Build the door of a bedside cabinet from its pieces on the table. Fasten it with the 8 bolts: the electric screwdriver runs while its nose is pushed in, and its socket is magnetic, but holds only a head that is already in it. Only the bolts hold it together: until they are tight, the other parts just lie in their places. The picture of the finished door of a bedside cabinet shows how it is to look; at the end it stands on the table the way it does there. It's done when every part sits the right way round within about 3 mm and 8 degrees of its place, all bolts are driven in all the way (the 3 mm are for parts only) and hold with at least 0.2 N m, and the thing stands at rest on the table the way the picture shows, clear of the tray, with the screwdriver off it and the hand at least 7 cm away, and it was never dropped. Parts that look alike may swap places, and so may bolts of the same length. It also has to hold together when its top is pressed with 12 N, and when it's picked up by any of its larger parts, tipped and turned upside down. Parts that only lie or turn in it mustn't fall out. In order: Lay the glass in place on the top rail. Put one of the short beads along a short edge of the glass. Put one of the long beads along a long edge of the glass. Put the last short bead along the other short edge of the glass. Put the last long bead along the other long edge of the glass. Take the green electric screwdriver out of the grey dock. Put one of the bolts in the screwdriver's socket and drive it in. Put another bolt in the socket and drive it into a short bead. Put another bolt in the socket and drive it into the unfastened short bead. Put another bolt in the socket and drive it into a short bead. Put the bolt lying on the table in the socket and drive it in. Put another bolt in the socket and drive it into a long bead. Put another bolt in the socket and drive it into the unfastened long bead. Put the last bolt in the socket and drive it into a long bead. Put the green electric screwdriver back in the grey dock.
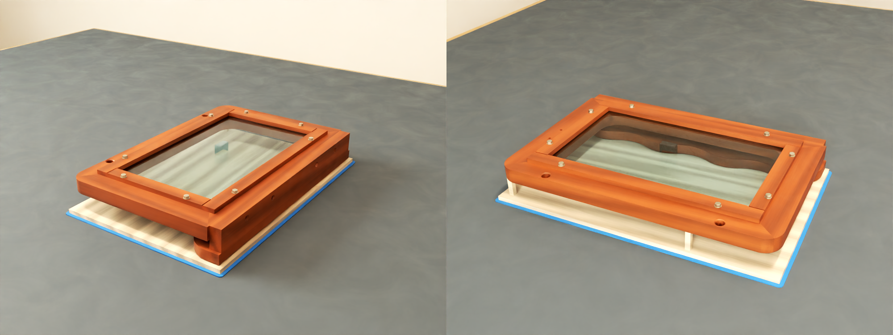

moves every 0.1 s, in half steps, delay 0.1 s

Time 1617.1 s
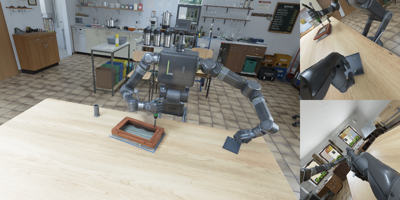C527 R535637515591494540539482410000t566595579i522537566m505533562r489531561l473535568e462654591 L665688486505599516595500468003t518466607i518440608m506456574r490460566l479461559e682610535

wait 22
Lt500497500i500502500
L500506500t500497499i500503499r500500499
L500514500t500495498i501505498m500500497r500500497l500499498
L500520500t500495497i501505497l501500497
L498520500t501495498i501504498m500500497r500500497l501499497
L496516500i500503499m500500497r500500497l501499497
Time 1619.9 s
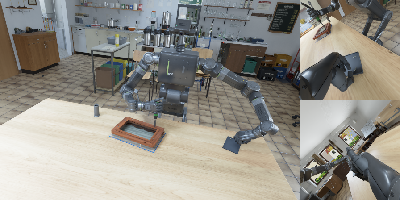C527 R535637515591494540539482410000t566595579i522537566m505533562r489531561l473535568e462654591 L665691486505599516595500468000t518460604i519445606m506456571r490460563l479461557e681612534

L496510500t500498499m500500497r500500497l501500498
L496506500t500497499i500503499m500500497r500500497l500500498
Lt500497499m500500497r500500497l500500498
L500500506i500503499m500500497l500500498
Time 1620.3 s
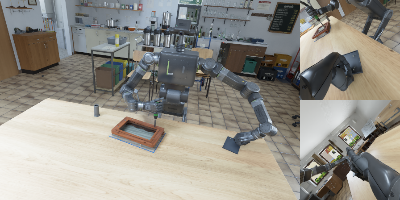C527 R535637515591494540539482410000t566595579i522537566m505533562r489531561l473535568e462654591 L664693486505599516595500468000t518459604i519447606m506456568r491460560l479460554e680613534

L503498510t500497499m500500497r500499498l500499498
L505498514t500496499i500503499m500500497l500499498
L505498516m500499498r499499498
L503498516i501504499m500499498r499499499l500499499
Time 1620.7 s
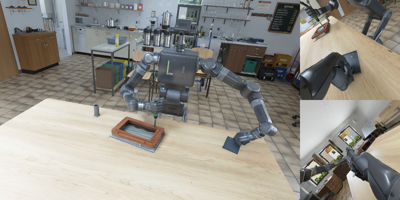C527 R535637515591494540539482410000t566595579i522537566m505533562r489531561l473535568e462654591 L666693488505599516595500468000t518458605i519447606m506456564r490459557l479459552e682611536

L501498512t500498499i500503499r499499499l500499499
L500496506t501496498i501504498r500498499
L498494500i501504498
L496484498t500498499i500502499m500500502r500500502l500501501
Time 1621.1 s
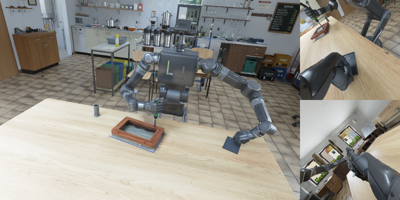C527 R535637515591494540539482410000t566595579i522537566m505533562r489531561l473535568e462654591 L666693490505599516595500468000t518458605i519447607m506455563r490458556l478458551e683610537

L496474498502498500500t500502500i500499500m500501506r500501503l500501503
L490470497504498500500t500508502i499492501m500503509r500502508l501502507
L486474497508500501500t500508502m500501509r500501505l501501505
L488482497t500506501i499494501l500501502
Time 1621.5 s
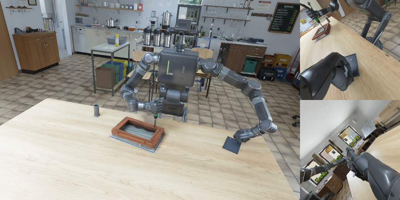C527 R535637515591494540539482410000t566595579i522537566m505533562r489531561l473535568e462654591 L665689490505598517595501469000t518462606i519443607m506458570r490459562l479460556e683609537

Lm500499503r500500502l500500502
Lr500500502
Lr500500502
Lr500500502l500500501
hold
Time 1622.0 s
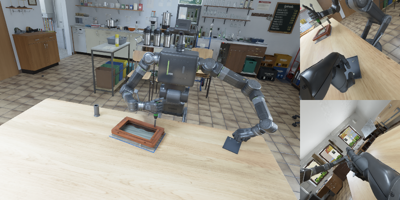C527 R535637515591494540539482410000t566595579i522537566m505533562r489531561l473535568e462654591 L664687489505598519595501468004t518467607i518439608m506457574r490460566l478460559e683609537

hold
Ll500501501
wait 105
L496498502500492500500
L492496505500480500500
L489494507500470500500
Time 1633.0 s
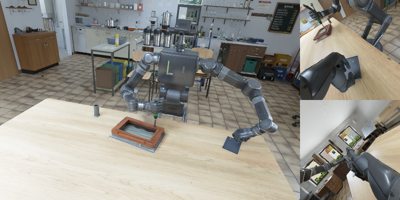C527 R535637514591494540539482410000t566595579i522537566m505533562r489531561l473535568e462654591 L663687490504598520596502473004t518467607i518439608m506457574r490460566l478461560e684608538

L489492507498464498500
L489492507498460498500
L487492509498460500500
L487492509498460500500
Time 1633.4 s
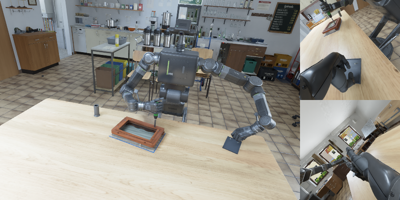C527 R535637515591494540539482410000t566595579i522537566m505533562r489531561l473535568e462654591 L661686492500598519600500498004t518467607i518439608m506457574r490460566l478461560e688603544

L487492509498460500500
L487492509498458500500
L487494509498460500500
L487492509498460500500
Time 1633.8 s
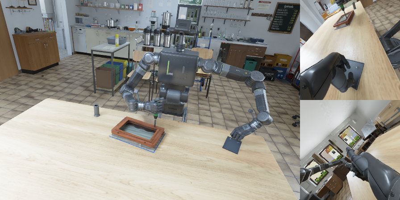C527 R535637515591494540539482410000t566595579i522537566m505533562r489531561l473535568e462654591 L659685493495598518597500525004t518467607i518439608m506457574r490460566l478461560e692594549

L487492507500460498500
L487494509500458498500
L487494507500460500500
L489500509498462500500
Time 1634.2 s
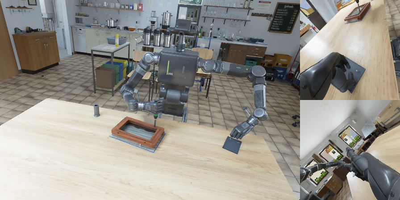C527 R535637515591494540539482410000t566595579i522537566m505533562r489531561l473535568e462654591 L657684495491598515585499553004t518467607i518439608m506457574r490460566l478461560e693586553

L489508507498464498500i500501500
L491516507500470498500t500499499i500502499
L494522504500482500500t500496498i500504498m500500498r500500498l501499498
L496520502t500495498i501505498m500500497r500500497l501499497
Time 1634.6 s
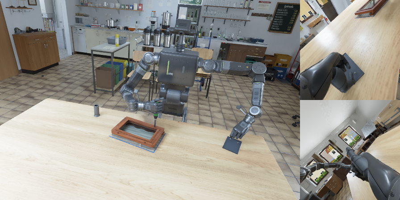C527 R535637515591494540539482410000t566595579i522537566m505533562r489531561l473535568e462654591 L655687497489598513575499566000t518465605i518442607m507457573r490459565l479461559e693582554

Lt500500501i500500501m500500501r500501500l501500500
L498502498t500502501r500500502
Lr500500502l500500502
hold
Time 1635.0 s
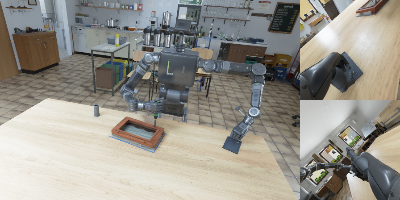C527 R535637515591494540539482410000t566595579i522537566m505533562r489531561l473535568e462654591 L655688496489599513575499566002t518466606i518441608m507457575r490460566l479461560e693584554

hold
hold
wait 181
L498500498500504498500
L498500500500514498500
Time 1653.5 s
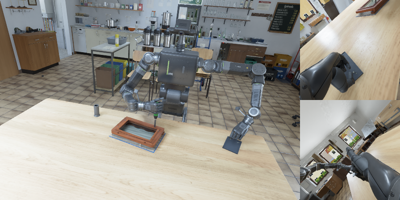C527 R535637515591494540539482410000t566595579i522537566m505533561r489531561l473535568e462654591 L655688496489599513575499566002t518466606i518441608m507457575r490460566l479461560e693584554

L496500500500524500500t500499500i500501500
L496500502500532500500
L496502504500538500500i500501499
L496502506500542500500t500497499i500503498m500500499r500500499l500500499
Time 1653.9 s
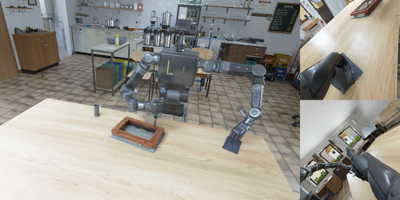C527 R535637515591494540539482410000t566595579i522537566m505533561r489531561l473535568e462654591 L655689497492599515585499553001t518465606i518441608m507457575r490460566l479461560e693587552

L496502504500542500500t500495498i501505498m500500497r500500497l500500497
L496502504500540498500t500494498i501505498
L496502504500540498500t500497499i500503499m500500497r500500497l501500497
L496502504500540500500t500497499i500503499m500500497r500500497l501499498
